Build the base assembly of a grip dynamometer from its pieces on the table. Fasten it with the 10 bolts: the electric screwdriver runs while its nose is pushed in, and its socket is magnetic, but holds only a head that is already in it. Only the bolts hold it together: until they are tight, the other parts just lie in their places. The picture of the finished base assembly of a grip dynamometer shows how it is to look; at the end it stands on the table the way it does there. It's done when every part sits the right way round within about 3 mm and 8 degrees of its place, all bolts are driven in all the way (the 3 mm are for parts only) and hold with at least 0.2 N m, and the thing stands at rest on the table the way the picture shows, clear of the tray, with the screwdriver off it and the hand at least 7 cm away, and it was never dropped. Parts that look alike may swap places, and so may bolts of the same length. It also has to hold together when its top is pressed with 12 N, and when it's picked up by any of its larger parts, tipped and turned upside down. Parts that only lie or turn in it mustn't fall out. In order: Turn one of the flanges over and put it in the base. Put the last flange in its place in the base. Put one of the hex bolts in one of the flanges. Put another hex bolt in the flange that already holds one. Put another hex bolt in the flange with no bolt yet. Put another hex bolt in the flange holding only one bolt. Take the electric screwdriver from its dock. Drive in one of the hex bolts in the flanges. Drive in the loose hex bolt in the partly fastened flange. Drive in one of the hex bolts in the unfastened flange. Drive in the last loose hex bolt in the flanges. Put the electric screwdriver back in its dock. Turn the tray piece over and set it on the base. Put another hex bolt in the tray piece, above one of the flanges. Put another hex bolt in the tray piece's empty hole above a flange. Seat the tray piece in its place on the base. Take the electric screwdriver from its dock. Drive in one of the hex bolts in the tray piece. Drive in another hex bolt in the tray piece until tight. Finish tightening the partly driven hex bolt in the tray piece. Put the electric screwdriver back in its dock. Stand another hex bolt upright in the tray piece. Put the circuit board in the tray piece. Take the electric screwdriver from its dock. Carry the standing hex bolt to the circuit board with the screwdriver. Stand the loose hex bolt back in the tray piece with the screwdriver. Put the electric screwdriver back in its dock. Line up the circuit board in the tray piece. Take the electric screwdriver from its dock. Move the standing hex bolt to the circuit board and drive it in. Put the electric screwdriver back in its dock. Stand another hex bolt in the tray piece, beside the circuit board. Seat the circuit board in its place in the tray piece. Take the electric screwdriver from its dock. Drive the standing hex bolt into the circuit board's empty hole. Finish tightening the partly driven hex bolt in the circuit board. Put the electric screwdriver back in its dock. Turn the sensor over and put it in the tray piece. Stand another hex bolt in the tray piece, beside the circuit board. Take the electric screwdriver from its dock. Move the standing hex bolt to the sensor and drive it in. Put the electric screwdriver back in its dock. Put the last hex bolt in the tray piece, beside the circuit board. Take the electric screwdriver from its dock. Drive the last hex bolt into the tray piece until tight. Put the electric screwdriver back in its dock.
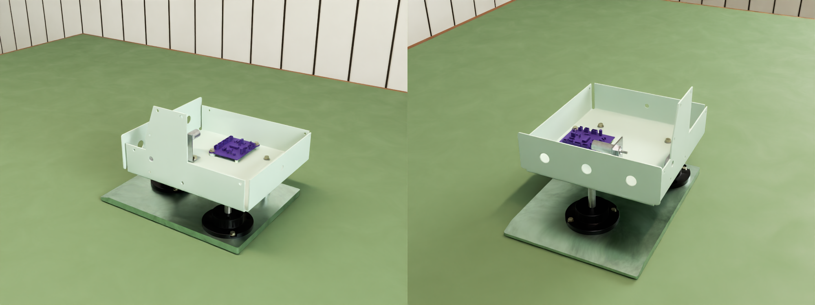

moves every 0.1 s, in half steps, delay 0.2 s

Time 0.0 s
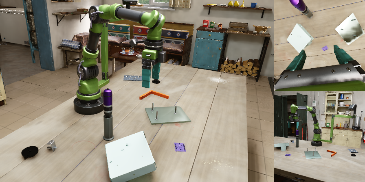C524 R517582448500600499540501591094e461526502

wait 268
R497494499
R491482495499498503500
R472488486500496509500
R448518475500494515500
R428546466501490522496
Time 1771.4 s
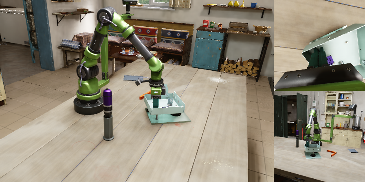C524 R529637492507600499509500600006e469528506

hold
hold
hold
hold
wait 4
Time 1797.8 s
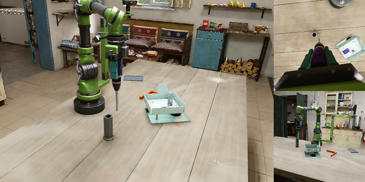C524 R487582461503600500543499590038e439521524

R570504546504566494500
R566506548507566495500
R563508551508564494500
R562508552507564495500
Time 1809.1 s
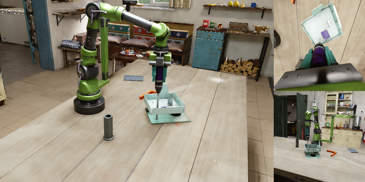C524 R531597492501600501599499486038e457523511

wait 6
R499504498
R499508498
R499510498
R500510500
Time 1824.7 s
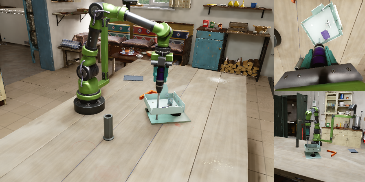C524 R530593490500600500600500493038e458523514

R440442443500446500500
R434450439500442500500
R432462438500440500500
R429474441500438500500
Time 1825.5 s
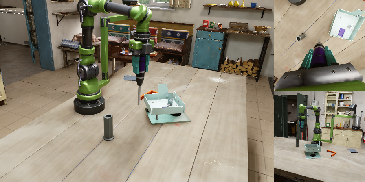C524 R503579468500600500575500566038e444521519

R424490456498438501500
R425486463500438500500
R425482467500438500500
R431488471500444500500
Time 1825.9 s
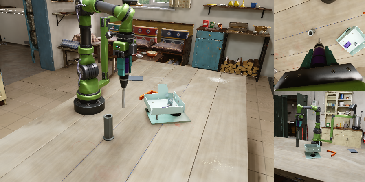C524 R487578459499600500538501592038e441521521

R442500477501454502500
R463516485501470502500
R486526493
R499522498
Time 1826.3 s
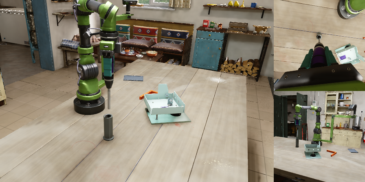C524 R475578454499600500506500600038e439521522

hold
hold
hold
hold
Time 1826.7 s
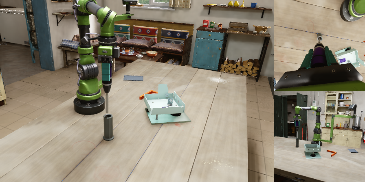C524 R475581454499600500505500600038e439521522

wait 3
R500500500
R500514500
R501534502
R503556501
R502572499
R502580499
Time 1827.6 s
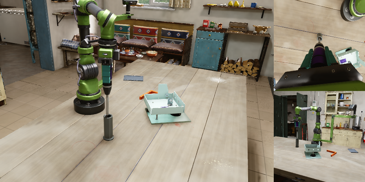C524 R475588454499600500505500600038e439521522

R500580500
R498570501
R498560501
R498542501
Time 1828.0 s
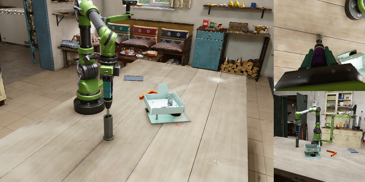C524 R475604454499600500505500600038e442521518

R500526500
R500512500
hold
hold
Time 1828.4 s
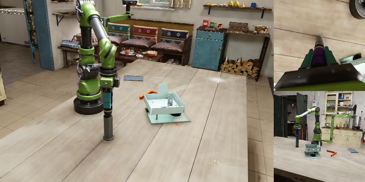C524 R475612454499600500505500600038e444521516

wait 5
R500504500498500501514
R500504500498500501513
hold
hold
R500492500500500500512
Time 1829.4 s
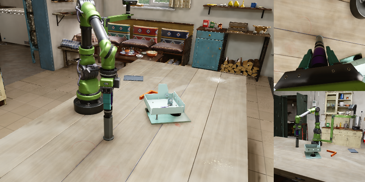C524 R475612454499600499505501600051e444521516

R500476500
R497456499
R499438498
R500432500
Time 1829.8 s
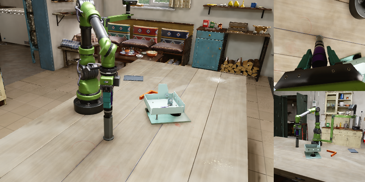C524 R475608454499600499505501600051e442521518

R503434501
R501444502
R500460500
R500476500
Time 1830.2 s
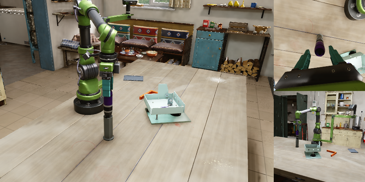C524 R475594454499600499505501600063e439521521

hold
hold
hold
hold
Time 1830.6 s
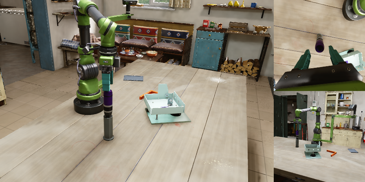C524 R475591454499600499505501600063e439521522

hold
hold
hold
hold
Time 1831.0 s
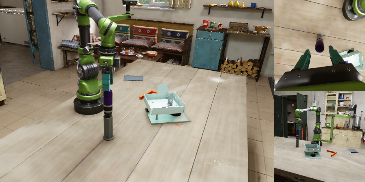C524 R475591454499600499505501600063e439521522

hold
hold
hold
hold
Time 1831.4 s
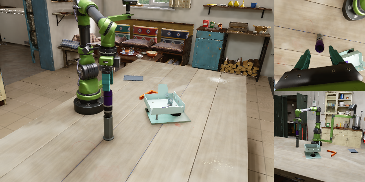C524 R475591454499600499505501600063e439521522

done
